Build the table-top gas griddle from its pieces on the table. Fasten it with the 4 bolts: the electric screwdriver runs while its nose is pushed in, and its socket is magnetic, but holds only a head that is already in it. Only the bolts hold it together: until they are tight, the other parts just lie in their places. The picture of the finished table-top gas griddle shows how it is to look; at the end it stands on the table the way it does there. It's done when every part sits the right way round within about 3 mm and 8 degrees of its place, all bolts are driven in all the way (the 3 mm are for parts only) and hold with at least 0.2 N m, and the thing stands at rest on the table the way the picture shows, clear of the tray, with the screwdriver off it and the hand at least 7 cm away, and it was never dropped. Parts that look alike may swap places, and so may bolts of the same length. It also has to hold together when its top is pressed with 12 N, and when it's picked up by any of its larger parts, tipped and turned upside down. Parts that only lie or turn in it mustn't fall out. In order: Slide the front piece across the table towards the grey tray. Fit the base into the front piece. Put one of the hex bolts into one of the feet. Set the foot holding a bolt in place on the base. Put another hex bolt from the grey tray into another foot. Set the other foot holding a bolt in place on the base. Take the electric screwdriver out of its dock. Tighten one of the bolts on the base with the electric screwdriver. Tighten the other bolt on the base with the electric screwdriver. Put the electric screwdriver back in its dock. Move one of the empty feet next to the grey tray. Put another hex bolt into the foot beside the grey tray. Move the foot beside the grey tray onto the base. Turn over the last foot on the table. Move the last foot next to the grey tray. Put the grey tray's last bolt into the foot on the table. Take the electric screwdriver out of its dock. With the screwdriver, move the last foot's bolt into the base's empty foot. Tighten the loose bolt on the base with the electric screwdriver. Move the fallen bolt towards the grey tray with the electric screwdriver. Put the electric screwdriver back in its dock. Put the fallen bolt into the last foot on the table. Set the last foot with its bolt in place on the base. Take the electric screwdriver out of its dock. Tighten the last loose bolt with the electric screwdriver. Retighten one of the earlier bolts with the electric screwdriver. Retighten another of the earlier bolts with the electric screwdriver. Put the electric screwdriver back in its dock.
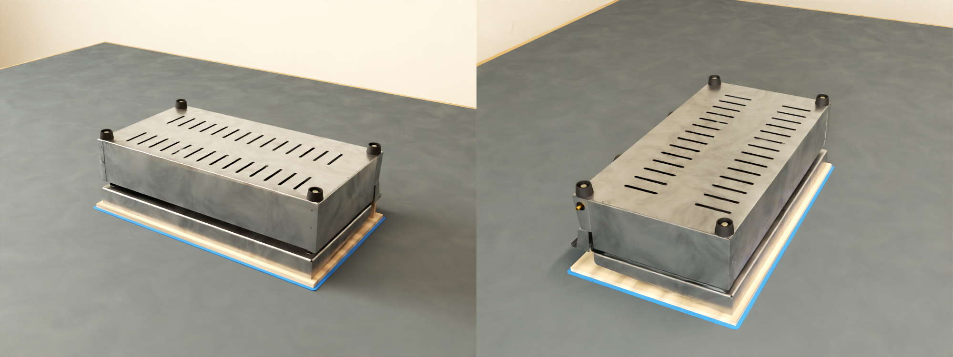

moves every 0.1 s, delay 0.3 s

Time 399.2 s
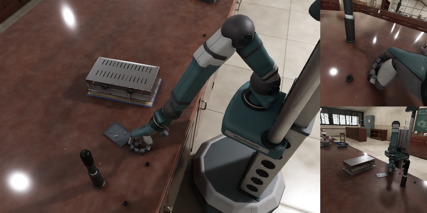C551 R479733383490588454402501522000t518536606i519554607m506543570e560617421

hold
hold
hold
hold
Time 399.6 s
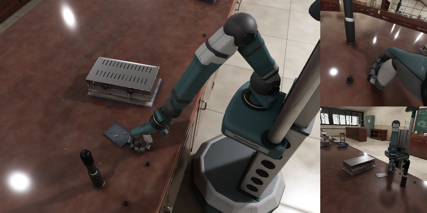C551 R479732383490588454402501522000t518536606i519554607m506543570e562616422

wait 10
R500497499501498501500
R501493498503496502500
R502491497506492503500
R503494496509489505500
R502496495510487507500
R503497494511486507500
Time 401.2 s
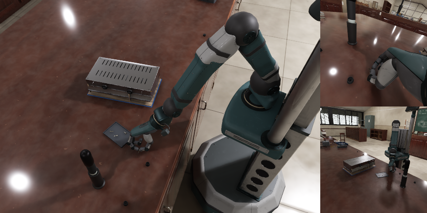C551 R479730383491590457401497516000t518536606i519554607m506543570e563615422

R503497494511486507500
R503497494511486507500
R503498494511486507500
R504498494511486507500
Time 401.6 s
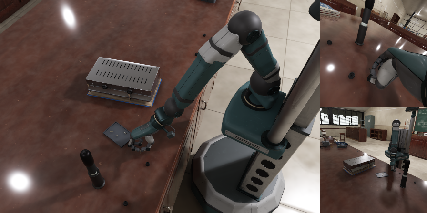C551 R480728381488595471401485493000t518536606i519554607m506543570e565614422

R504498494511487508500
R504497495511487508500
R504497495511487508500
R504498494511487508500
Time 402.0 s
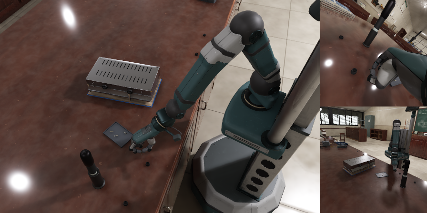C551 R481728379483597483406479474000t518536606i519554607m506543570e566614421

R504498493511487508500
R504498494512487508500
R503498494512487508500
R503498494511487508500
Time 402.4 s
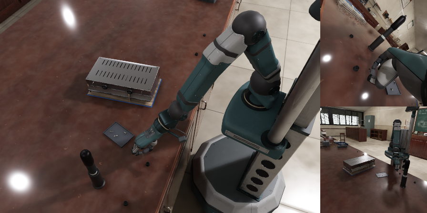C551 R482727377474596494416474453000t518536606i519554607m506543570e567613420

R504499494511487508500
R504498495511487509500
R504498495511487509500
R504499495511488509500
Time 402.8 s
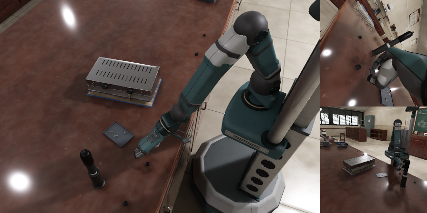C551 R483726376463593504429475434000t518536606i519554607m506543570e568613419

R504499495512488509500
R504499496512488509500
R504499496512488509500
R504500496511488510500
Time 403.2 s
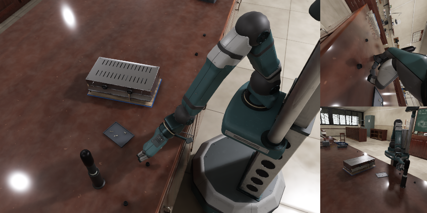C551 R484725374449585512446479419000t518536606i519554607m506543570e569613418

R504500495511489510500
R504500495512489510500
R504499496512489510500
R504499496512489510500
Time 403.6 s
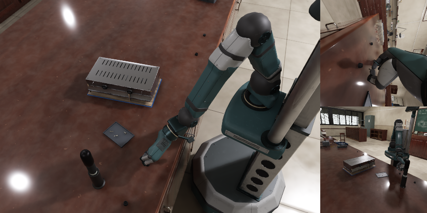C551 R485724372435575515463487408000t518536606i519554607m506543570e569613417

R504502496510490509500
R503507497508492508500
R501511498505495505500
R500513499
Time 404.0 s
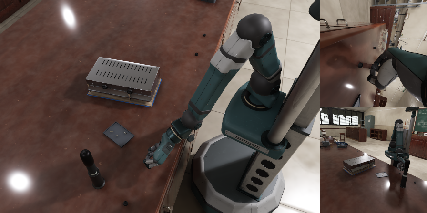C551 R486724371423562516478499402000t518536606i519554607m506543570e569613415

R500510499
R501505500500500500500
R501501500
hold
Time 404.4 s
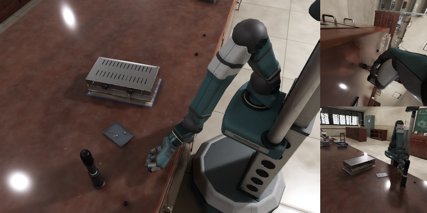C551 R486728370420558515483502402000t518536606i519554607m506543570e566616413

Rt500501499
hold
Ri500499500
Rt500501500
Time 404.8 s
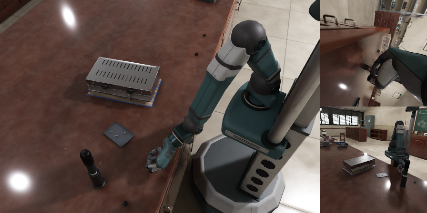C551 R487729370420558515483502402000t518536606i519554607m506543570e566616412

hold
hold
hold
hold
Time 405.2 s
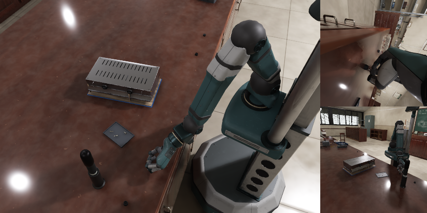C551 R487729370420558515483502402000t518536606i519554608m506543570e566616412

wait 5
R500500499
R499500498
hold
R500499499
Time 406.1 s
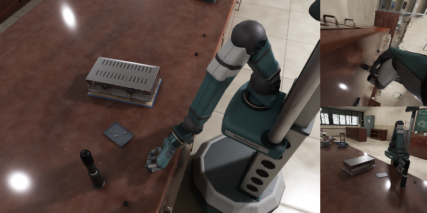C551 R487729370420558515483502402000t518536606i519554608m506543570e566616412

hold
hold
hold
hold
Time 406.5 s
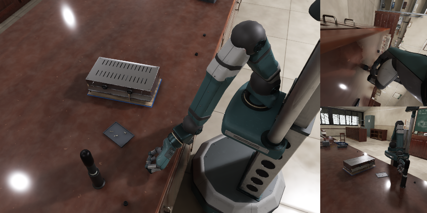C551 R486728369420558515483502401000t518536606i519554608m506543570e566616412

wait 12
R500500500501500498500
R500499500502501495500
R499498500501502493500
hold
hold
hold
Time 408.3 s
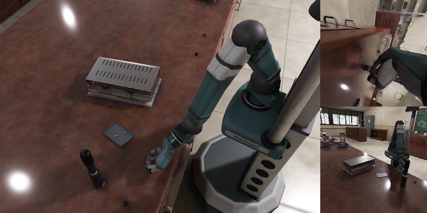C551 R486728369424562517482505402000t518536606i519554608m506543570e567615413

hold
hold
hold
hold
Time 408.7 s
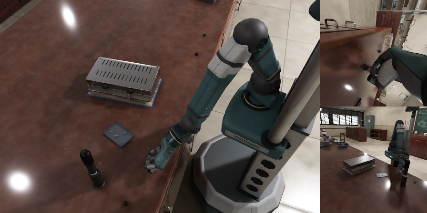C551 R486728369425563517481505402000t518536606i519554608m506543570e567615413

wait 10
R501501500
hold
R500501500
hold
hold
hold
hold
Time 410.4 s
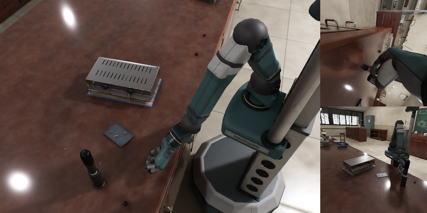C551 R486729369425563517481505402000t518536606i519554608m506543570e567615413

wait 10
R500502500
R500506500e500506500
R500508500
R500506501
hold
hold
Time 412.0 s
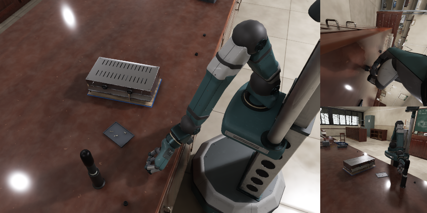C551 R486731369425563517481505402000t518536606i519554608m506543570e567617413

hold
hold
hold
hold
Rt500501500
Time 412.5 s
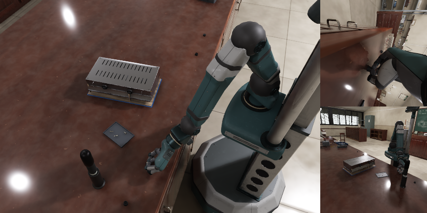C551 R486731370425563517481505402000t518536606i519554608m506543570e566617413

Rt500499500i500501500
Rt500498500i500502500
hold
Rt500501500
R500499500t500497500i499508500
Ri499509500m500500502
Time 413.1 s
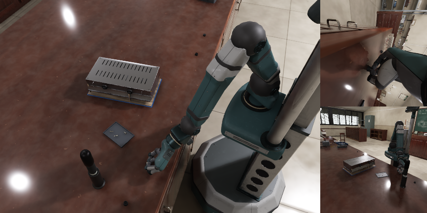C551 R486731370425563517481505402000t518535606i519554608m506543570e566617413

R500498500i499506500
Rm500500502
Ri500499500m500500502
Rm500500502
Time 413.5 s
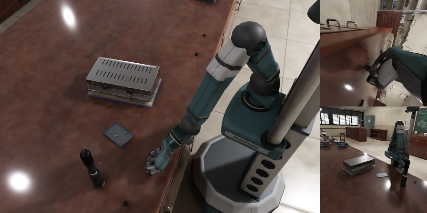C551 R486731370425563517481505402006t518532606i518562608m506543571e566617413

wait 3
R502495499500500499500
R503491499499502497500
R504488499496504492500
R505487498494507489500
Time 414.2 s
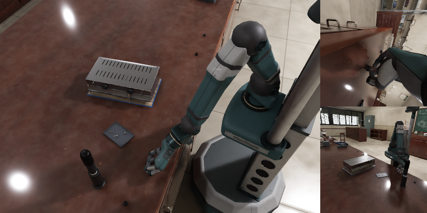C551 R486731370425563517481505402006t518532606i518562608m506543574e567617413

R506486498493509487500
R506486498493510486500
R505485498494510486500
R505486498494510487500
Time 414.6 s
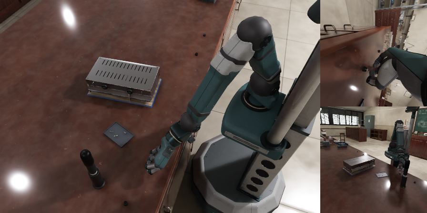C551 R489726369436574519473501404006t518532606i518562608m506543574e572613416

R504489499495508490500
R503492499497506492500
R502496500498504495500
hold
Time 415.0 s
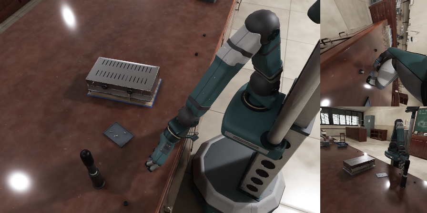C551 R492720368453586519460499408006t518532606i518562608m506543574e577611419

hold
hold
hold
hold
